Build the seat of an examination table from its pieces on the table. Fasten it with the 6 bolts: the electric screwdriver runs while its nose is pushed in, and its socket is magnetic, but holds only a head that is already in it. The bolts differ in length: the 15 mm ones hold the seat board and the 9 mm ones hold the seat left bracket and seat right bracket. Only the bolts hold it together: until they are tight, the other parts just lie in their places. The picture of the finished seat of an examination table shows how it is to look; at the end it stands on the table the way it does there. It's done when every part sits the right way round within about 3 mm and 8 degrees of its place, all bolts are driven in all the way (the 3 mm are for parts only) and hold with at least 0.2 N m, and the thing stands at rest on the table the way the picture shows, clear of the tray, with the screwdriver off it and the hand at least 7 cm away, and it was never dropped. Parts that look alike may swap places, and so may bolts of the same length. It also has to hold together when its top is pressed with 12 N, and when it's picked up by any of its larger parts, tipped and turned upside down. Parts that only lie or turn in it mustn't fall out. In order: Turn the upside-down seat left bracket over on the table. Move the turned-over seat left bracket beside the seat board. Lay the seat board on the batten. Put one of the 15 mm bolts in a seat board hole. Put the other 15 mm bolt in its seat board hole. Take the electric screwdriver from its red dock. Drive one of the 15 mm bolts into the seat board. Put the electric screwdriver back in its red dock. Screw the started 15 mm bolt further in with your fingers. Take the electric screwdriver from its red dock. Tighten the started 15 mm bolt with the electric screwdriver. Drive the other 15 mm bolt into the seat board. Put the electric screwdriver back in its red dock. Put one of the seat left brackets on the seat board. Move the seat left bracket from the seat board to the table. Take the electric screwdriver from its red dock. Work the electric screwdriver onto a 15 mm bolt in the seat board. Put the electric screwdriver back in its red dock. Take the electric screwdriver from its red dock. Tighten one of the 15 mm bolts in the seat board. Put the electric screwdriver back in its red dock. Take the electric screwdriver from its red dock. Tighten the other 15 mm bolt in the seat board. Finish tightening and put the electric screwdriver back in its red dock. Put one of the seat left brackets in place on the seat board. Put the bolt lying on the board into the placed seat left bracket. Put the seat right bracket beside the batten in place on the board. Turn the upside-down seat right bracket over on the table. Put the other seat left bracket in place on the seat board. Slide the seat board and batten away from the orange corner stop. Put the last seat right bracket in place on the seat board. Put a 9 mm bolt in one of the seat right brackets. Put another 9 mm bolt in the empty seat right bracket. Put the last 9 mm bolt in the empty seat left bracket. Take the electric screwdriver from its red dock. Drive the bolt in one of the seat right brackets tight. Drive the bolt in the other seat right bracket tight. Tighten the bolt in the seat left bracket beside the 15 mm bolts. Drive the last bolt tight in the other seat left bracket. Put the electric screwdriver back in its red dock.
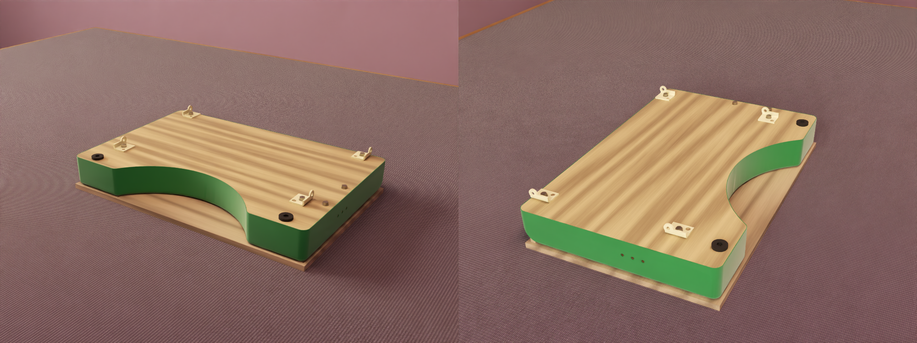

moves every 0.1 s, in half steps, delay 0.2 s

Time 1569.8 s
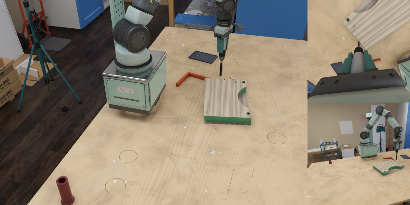C536 R571698624501600500439501421032e516580610

hold
hold
hold
hold
hold
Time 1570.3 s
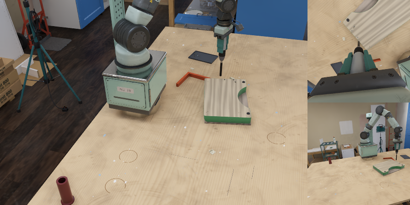C536 R571698624501600500439501421032e516580610

hold
hold
hold
hold
hold
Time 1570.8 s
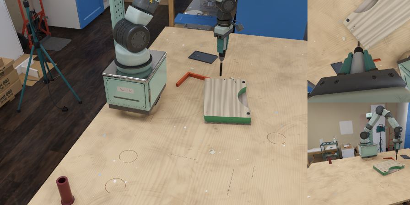C536 R571698624501600500439501421032e516580610

hold
hold
hold
hold
hold
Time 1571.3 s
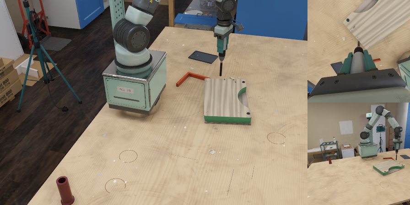C536 R571698624501600500439501421032e516580610

hold
hold
hold
hold
hold
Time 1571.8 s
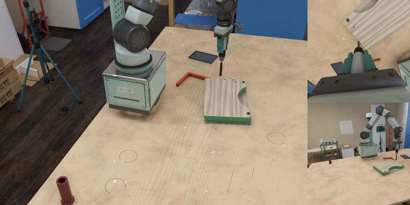C536 R571698624501600500439501421032e516580610

hold
hold
hold
hold
hold
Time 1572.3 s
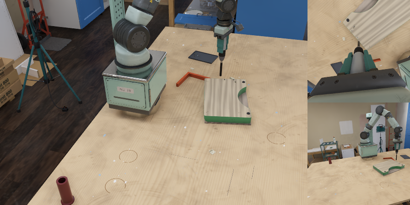C536 R571698624501600500439501421032e516580610

hold
hold
hold
hold
hold
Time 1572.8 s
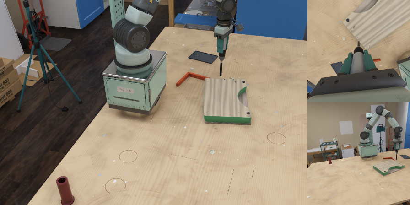C536 R571698624501600500439501421032e516580610

hold
hold
hold
hold
hold
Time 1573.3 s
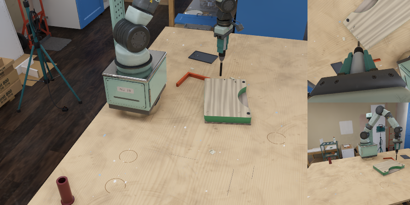C536 R571698624501600500439501421032e516580610

hold
hold
hold
hold
hold
